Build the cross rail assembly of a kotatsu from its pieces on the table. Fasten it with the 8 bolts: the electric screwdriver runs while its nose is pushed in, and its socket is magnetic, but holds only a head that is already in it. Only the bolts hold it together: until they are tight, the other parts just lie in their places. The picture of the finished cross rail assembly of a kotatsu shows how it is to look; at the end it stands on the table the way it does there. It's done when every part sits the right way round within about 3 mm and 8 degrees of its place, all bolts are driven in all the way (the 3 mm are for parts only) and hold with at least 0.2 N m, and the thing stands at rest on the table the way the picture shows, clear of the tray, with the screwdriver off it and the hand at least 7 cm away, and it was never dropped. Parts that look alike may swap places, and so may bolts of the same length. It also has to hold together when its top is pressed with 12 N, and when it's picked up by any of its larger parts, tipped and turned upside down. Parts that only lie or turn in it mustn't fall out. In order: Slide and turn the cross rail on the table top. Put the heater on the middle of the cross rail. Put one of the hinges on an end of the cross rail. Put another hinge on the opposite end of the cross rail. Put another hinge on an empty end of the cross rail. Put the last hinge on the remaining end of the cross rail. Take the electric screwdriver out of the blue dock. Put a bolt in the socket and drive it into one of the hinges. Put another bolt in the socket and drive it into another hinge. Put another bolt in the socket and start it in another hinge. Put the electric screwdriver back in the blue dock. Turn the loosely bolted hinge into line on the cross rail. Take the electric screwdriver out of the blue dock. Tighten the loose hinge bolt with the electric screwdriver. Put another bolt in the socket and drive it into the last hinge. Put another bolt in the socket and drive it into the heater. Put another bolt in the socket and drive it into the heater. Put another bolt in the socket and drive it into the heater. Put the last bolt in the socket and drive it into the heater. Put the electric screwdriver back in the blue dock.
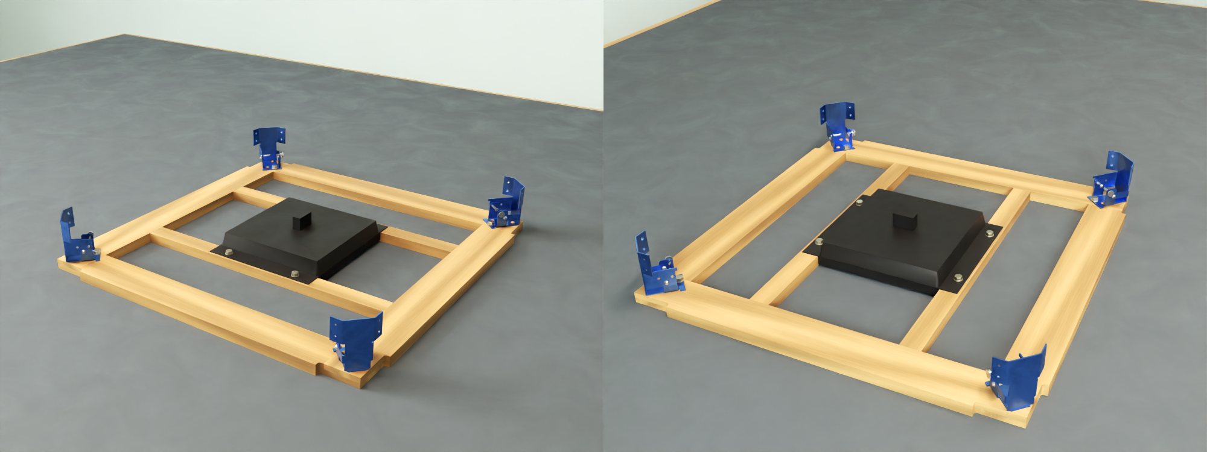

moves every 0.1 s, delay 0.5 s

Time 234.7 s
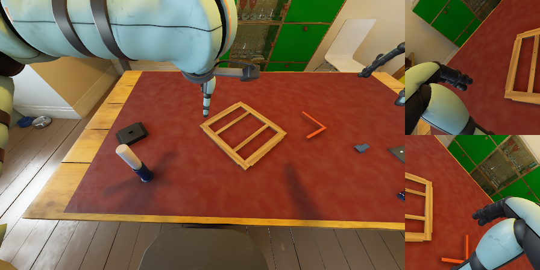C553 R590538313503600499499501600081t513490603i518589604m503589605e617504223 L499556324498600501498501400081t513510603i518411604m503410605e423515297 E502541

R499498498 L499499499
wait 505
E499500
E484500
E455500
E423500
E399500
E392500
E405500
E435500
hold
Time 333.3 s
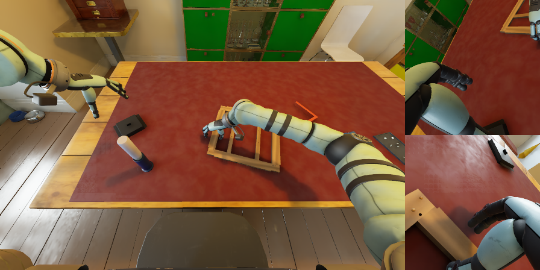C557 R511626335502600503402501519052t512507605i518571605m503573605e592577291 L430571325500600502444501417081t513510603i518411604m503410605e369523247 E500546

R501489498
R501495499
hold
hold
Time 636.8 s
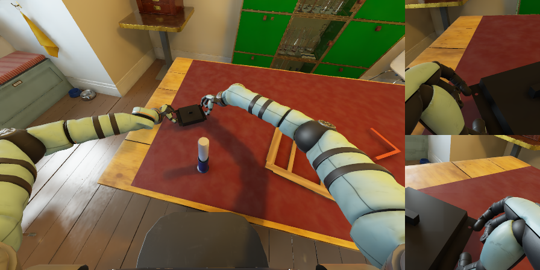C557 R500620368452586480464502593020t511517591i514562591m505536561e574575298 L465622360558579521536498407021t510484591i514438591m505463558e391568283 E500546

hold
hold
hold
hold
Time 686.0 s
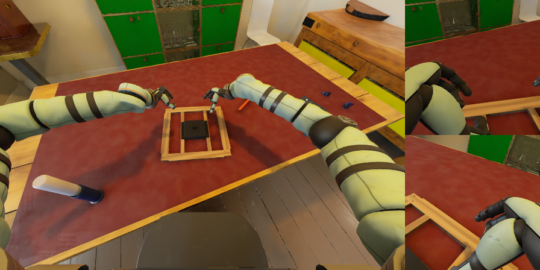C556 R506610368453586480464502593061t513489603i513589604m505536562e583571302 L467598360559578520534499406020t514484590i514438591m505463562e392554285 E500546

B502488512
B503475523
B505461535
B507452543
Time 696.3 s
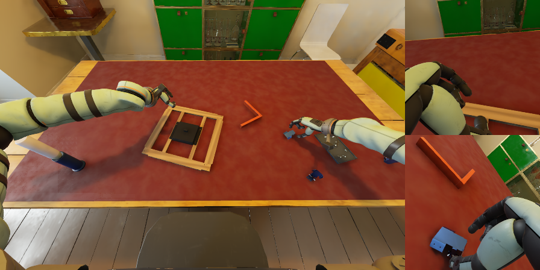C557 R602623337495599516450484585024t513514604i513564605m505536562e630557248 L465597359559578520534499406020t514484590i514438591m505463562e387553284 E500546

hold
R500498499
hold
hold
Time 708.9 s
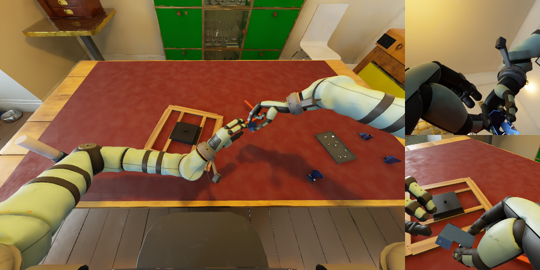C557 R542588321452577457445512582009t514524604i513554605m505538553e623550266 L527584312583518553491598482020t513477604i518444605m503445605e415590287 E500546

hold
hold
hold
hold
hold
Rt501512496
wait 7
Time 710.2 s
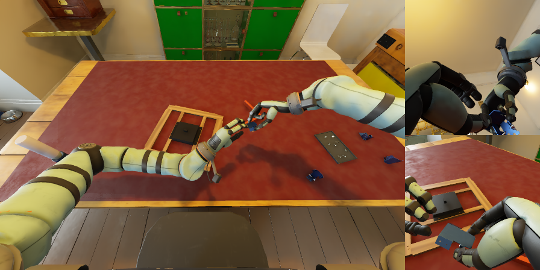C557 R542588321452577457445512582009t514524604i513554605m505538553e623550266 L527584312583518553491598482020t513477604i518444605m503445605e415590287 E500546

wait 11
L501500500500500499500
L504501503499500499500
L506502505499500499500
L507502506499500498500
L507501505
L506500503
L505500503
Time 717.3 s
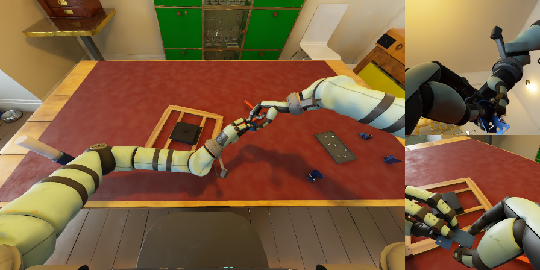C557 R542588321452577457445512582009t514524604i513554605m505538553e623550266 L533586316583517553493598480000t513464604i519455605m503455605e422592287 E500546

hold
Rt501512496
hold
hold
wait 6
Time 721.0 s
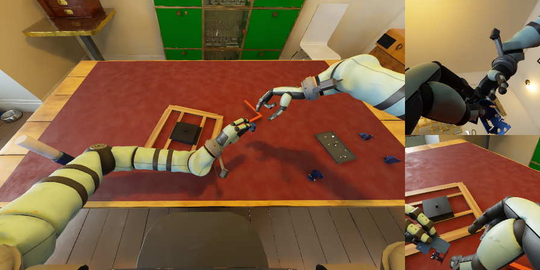C557 R552579327455579460445510583024t513514604i512564605m505537562e625545263 L533586316583517553493598480000t513464604i517456605m504456605e422592287 E500546

hold
R500499499
hold
hold
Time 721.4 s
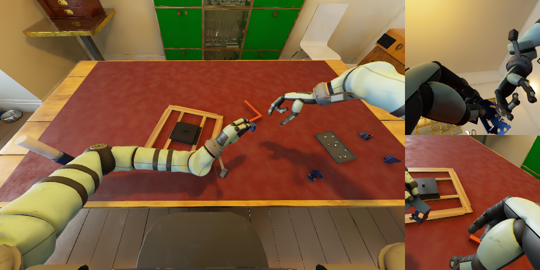C557 R564587327466589469444507582024t513514604i512564605m505537562e627544258 L533586316583517553493598480000t513464604i517456605m504456605e422592287 E500546

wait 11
Lt501487495
hold
hold
hold
hold
hold
hold
hold
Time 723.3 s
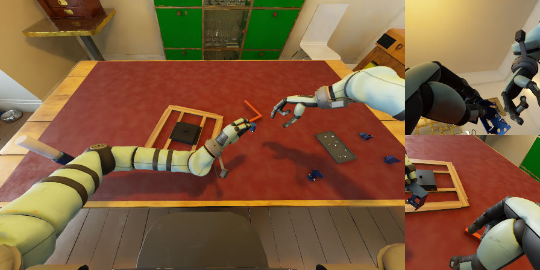C557 R566588326469590470443507582024t513514604i512564605m505537562e627544257 L533586316583517553493598480000t513464604i517456605m504456605e422592287 E500546

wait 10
L496499502498498500500
L491501506496496501500e494499500
L482503513492493503500
L474504521488490505500
L468505526485487506500e480496495
L464506528483485506500
L463506529483485506500e481492497
L463507529483485507500
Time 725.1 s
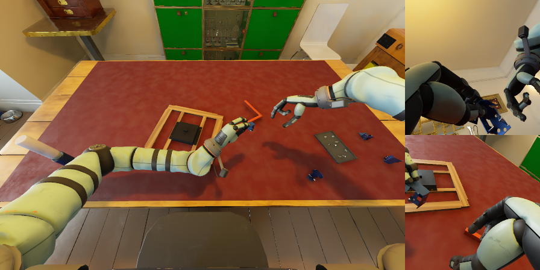C557 R566588326469590470443507582024t513514604i512564605m505537562e627544257 L530587319580521556493597475000t513464604i517456605m504456605e419592287 E500546

L463506531482484507500e486487502
L462507532482484507500
L463507532482484507500e492484506
L464508531482484507500
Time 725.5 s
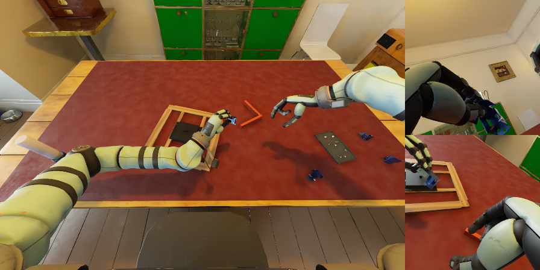C557 R566588326469590471443507582024t513514604i512564605m505537562e627544257 L515591332566541563492587451000t513464604i517456605m504456605e409589285 E500546

L463508532482484507500e497483509
L463507532482485507500
L463507532482485508500
L464507532482484508500e507481512
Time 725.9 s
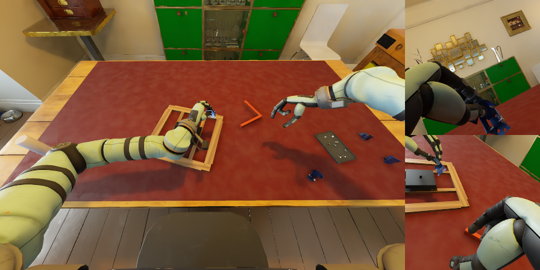C557 R566588327469590470443507582024t513514604i512564605m505537562e627544257 L498596346546564561498569428000t513464604i517456605m504456605e404583286 E500546

L464506531483484507500
L463506531483485507500
L463507532482485507500
L463507532483485507500
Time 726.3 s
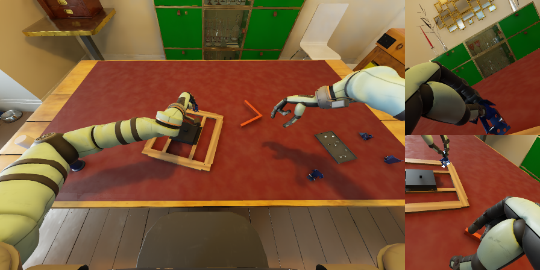C557 R566588326469590471443507582024t513514604i512564605m505537562e627544257 L481601361526584549511547413000t513464604i517456605m504456605e403576289 E500546

L470510525486487506500
L479514517490491504500
L487517510494494503500
L492518506497497502500
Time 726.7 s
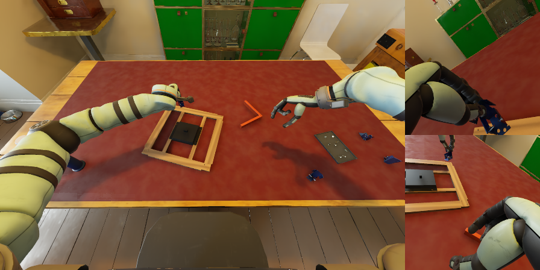C557 R566588326469590471443507582024t513514604i512564605m505537562e627544257 L464606375507596528528524407000t513464604i517456605m504456605e408569295 E500546

L496516502
L499513499
L499507498
hold
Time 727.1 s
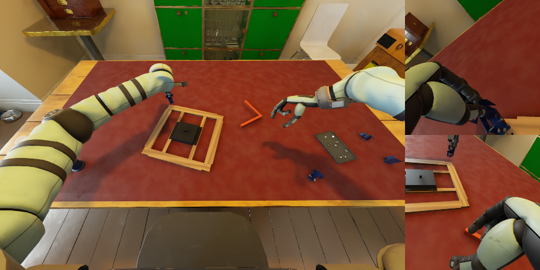C557 R566588326469590470443507582024t513514604i512564605m505537562e627544257 L452614385497600507543507410000t513464604i517456605m504456605e417567298 E500546

hold
L500498499500499500500
hold
hold
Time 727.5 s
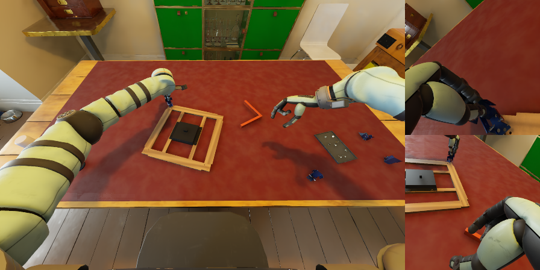C557 R566588326469590471443507582024t513514604i512564605m505537562e627544257 L451620386496600506544507410000t513464604i517456605m504456605e419570298 E500546

hold
hold
hold
Lt501488495
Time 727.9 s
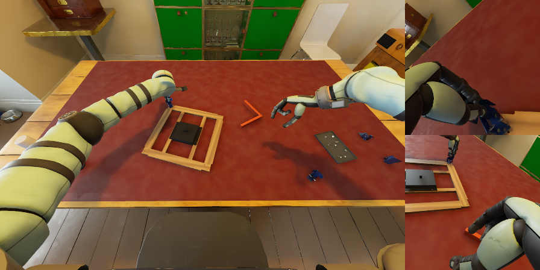C557 R566588326469590470443507582024t513514604i512564605m505537562e627544257 L451620386496600506545507411000t513464604i517456605m504456605e420570298 E500546

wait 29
Lt501488496m500503499
hold
hold
Lm500504498
hold
hold
hold
hold
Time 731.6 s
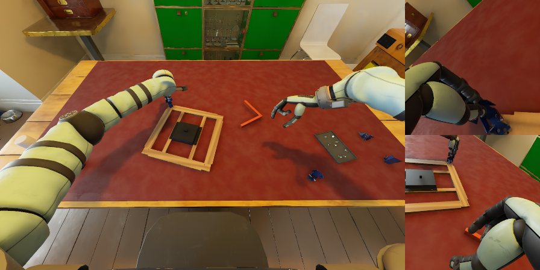C557 R566588326469590470443507582024t513514604i512564605m505537562e627544257 L451620386496600506545507411000t513464604i517456605m504455605e420570298 E500546

hold
hold
hold
hold
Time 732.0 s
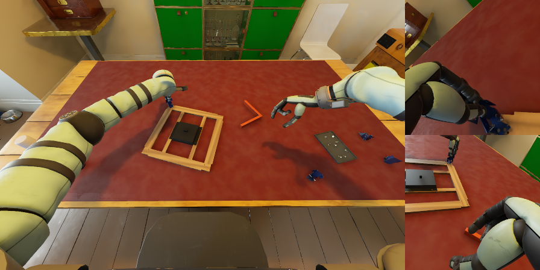C557 R566588326469590470443507582024t513514604i512564605m505537562e627544257 L451620386496600506545507411000t513464605i517456605m504455605e420570298 E500546

hold
L499499498
L498501498501500500500e501498501
L498503498501499500500
L499502498501499500500
L499502498
hold
L499500499
L499500499
L499500498
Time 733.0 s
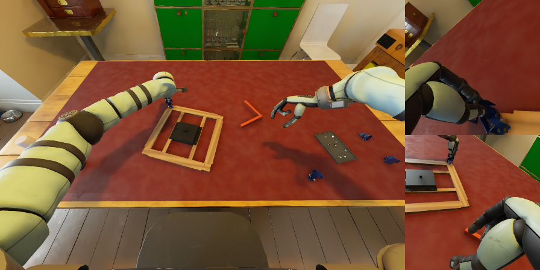C557 R566588326469590470443507582024t513514604i512564605m505537562e627544257 L451621386496600507545508411000t513464605i517456605m504455605e420570298 E500546

hold
hold
hold
L499500499
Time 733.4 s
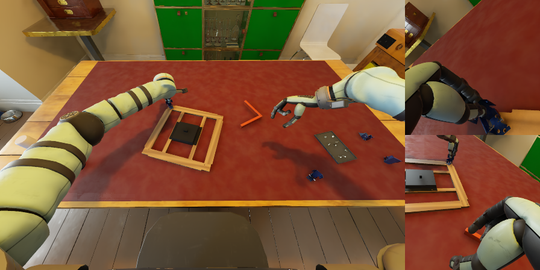C557 R566588326469590471443507582024t513514604i512564605m505537562e627544257 L451622386496600507545508411000t513464605i517456605m504456605e420570298 E500546

hold
hold
hold
hold
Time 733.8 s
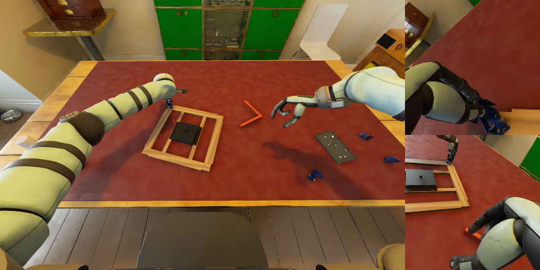C557 R566588326469590470443507582024t513514604i512564605m505537562e627544257 L451622386496600507545509411000t513464605i517456605m504456605e419570298 E500546

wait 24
Li500508497
hold
hold
hold
hold
hold
hold
hold
hold
Lt502488495
hold
hold
hold
hold
hold
hold
hold
hold
Lt501489496m500503499
Lt501495498i499504498m500501499
Lt500501500i500499500m500499500
hold
Lt500501500i500498500m500498500
Lt500502500i500498500m500498500
Lt500503500i500497500m500496500
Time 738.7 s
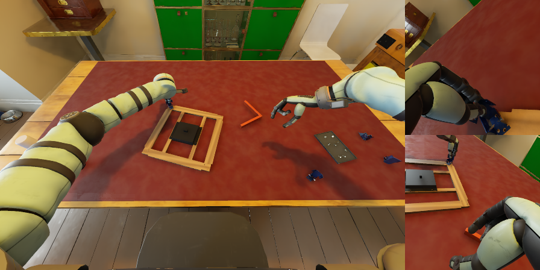C557 R566588326469590471443507582024t513514604i512564605m505537562e627544257 L451622386496600507545509411000t513464604i518456605m504455605e420570298 E500546

Lt500510500i500491500m500491500
Lt500510500
hold
hold
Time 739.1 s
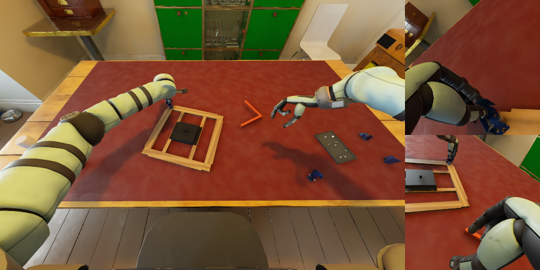C557 R566588326469590470443507582024t513514604i512564605m505537562e627544257 L451623386496600507545508411000t513466605i518454605m504454605e420570298 E500546

hold
hold
L499495498
L499491498
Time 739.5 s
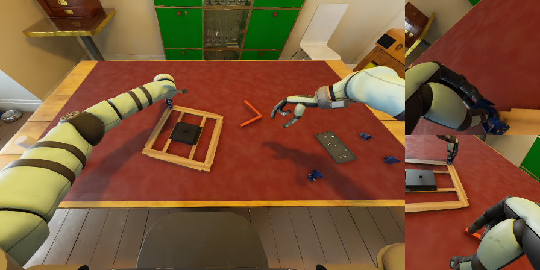C557 R566588326469590471443507582024t513514604i512564605m505537562e627544257 L451622386496600507545508411017t513475605i518445605m503445605e420570298 E500546

L499485498
L500479497
L499473497
L499469497
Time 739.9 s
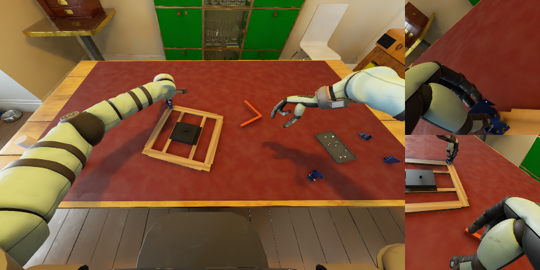C557 R566588326469590470443507582024t513514604i512564605m505537562e627544257 L451622386496600507545508411019t513476605i518445605m503445605e419570298 E500546

L500473498
L500481498
L500489498
L499495499
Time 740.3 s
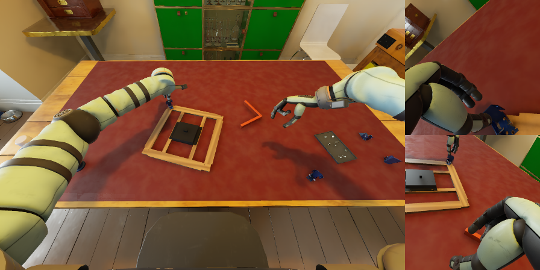C557 R566588326469590470443507582024t513514604i512564605m505537562e627544257 L451614385496600507545509411019t513477605i518445605m503445605e417567299 E500546

hold
hold
hold
hold
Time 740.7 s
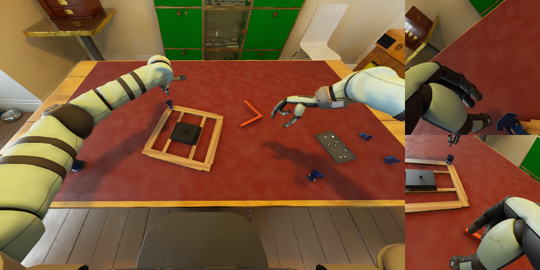C557 R566588326469590470443507582024t513514604i512564605m505537562e627544257 L451605385496600507545508411019t513477605i518445605m503445605e416564299 E500546

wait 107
R499499500501500499500
R499499503503501498500
R500499506506501497500
R501499509508501496500e499499504
R501499513511501495500 Le502498501
R500498516514500494500
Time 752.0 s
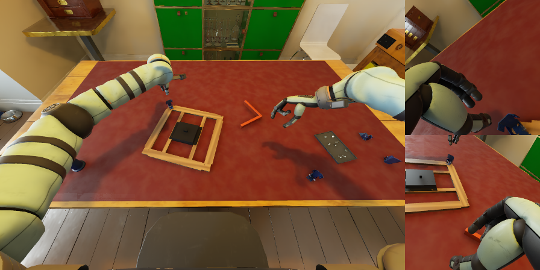C557 R566588327469591471443507582024t513514604i512564605m505537562e627544257 L451605385496600507545508411019t513477605i518445605m503445605e416564299 E500546

R499495518517500493500e498497505
R498495519520499493500 Le503502501
R496488522523497493500e498497505
R493483522526495492500e497495506
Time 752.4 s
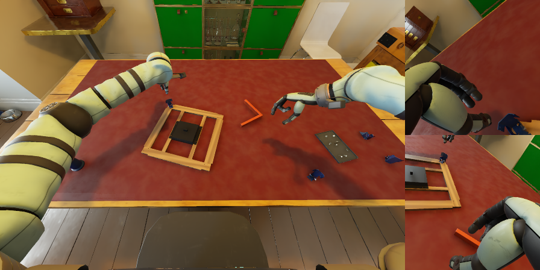C557 R566588331474595483445500583024t513514604i512564605m505537562e627542257 L451604384496600507545508411019t513477605i518445605m503445605e416563299 E500546

R489481520528492492500e497497506
R484475517530489493500e497496506
R478473511532486494500e497496506
R472471504532481494500e497496506
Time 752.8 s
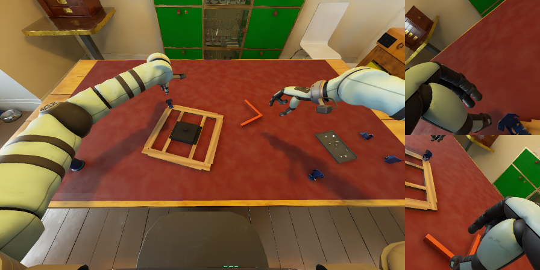C557 R565586340484598511442481579024t513514604i512564605m505537562e626541259 L451604385496600508545509411019t513477605i518445605m503445605e416563299 E500546

R466469495532477493500 Le501501502
R461472483532473493500e497494506
R458477472530469493500 Le501502502
R458483460528465492500e496490505
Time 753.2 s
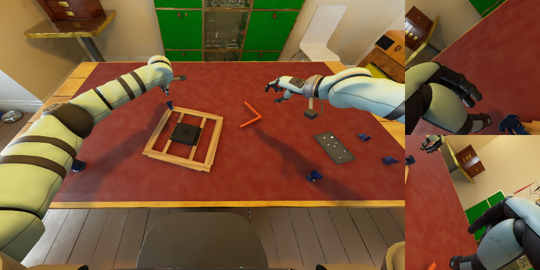C557 R559578349488585551428457554024t513514604i512564605m505537562e625539261 L451606385496600507545508411019t513477605i518445605m503445605e416563300 E500546

R462491447526461490500 Le505496499
R469506438521459487500e496495506
R478513435518457484500
R490526435515457481500
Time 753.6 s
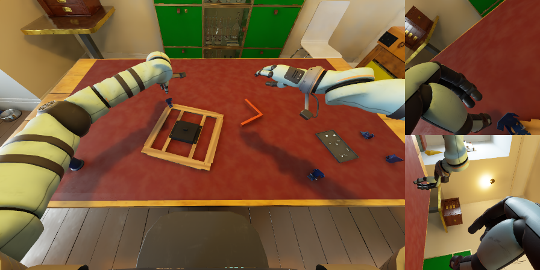C557 R541563340463551578412454488024t513514604i512564605m505537562e624534261 L451604384496600507545509411019t513477605i518445605m503445605e415563298 E500546

R504531437512458479500
R518535439508459475500e495490506
R531536446506461472500
R541534456505464470500
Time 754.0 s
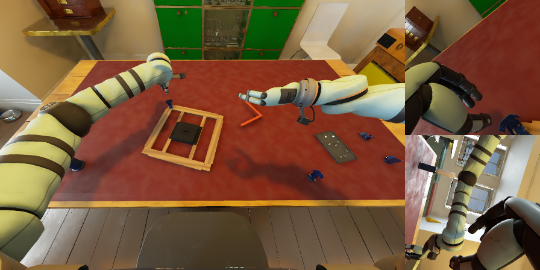C557 R529565318432539562428481433024t513514604i512564605m505537562e623530263 L451604384496600507545508411019t513477605i518445605m503445605e416563299 E500546

R548532467504469467500e495492506
R553525477504473466500
R555517486504477466500
R554509493505481466500
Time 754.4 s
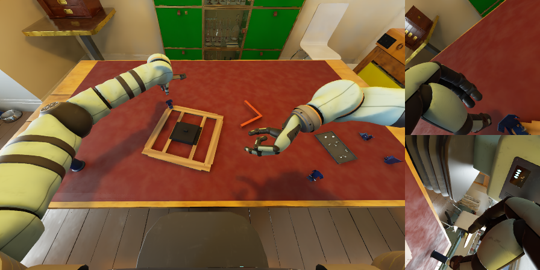C557 R536582293422558523480511403024t513514604i512564605m505537562e623528263 L451606385496600507545508411019t513477605i518445605m503445605e416563299 E500546

R552503497506484467500e494490505
R547497501507488468500
R541493504507491470500
R536490506507494473500
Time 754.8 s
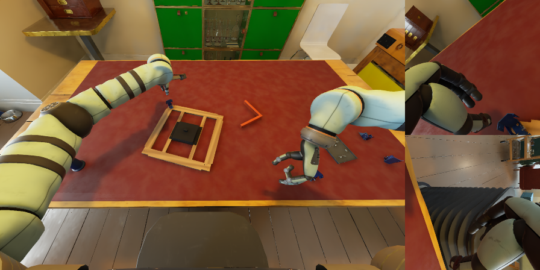C557 R562593282459591501532515407024t513514604i512564605m505537562e622524262 L451605385496600507545508411019t513477605i518445605m504445605e416563299 E500546

R530487506508496477500
R525486506508497480500
R520487504508498482500
R515488503507499485500
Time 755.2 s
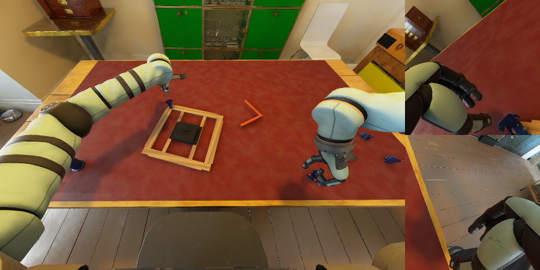C557 R580592283497600507551507414024t513514604i512564605m505537562e621520262 L451605385496600507545508411019t513477605i518445605m503445605e416563299 E500546

R512490503506500488500e498499503
R509492502505500491500
R506493501504500494500
R503495500502500496500
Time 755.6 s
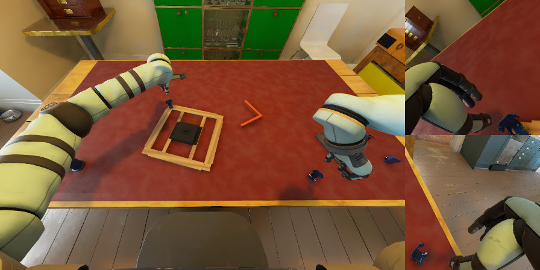C557 R592587286529593521557501418024t513514604i512564605m505537562e620518261 L451605385496600507545508411019t513477605i518445605m503445605e416563299 E500546

R500497499501500498500
hold
hold
R500499499
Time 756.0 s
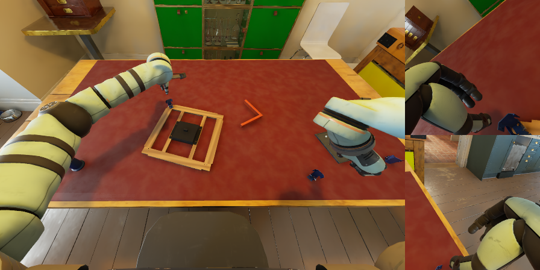C557 R596584287539588527557500418024t513514604i512564605m505537562e620516260 L451604384496600507545508411019t513477605i518445605m503445605e416563299 E500546

hold
hold
hold
R499502499
R499507498
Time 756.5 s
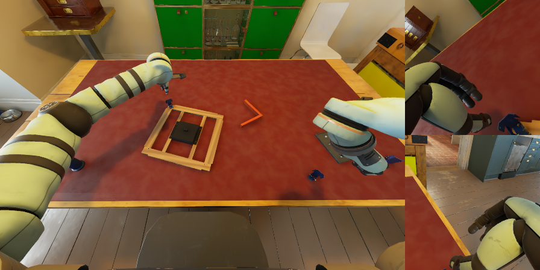C557 R596584287540587528557500418024t513514604i512564605m505537562e620516261 L451604384496600507545508411019t513477605i518445605m503445605e416563299 E500546

R499516498
R499526499
R499536499
R499542498
R499543498
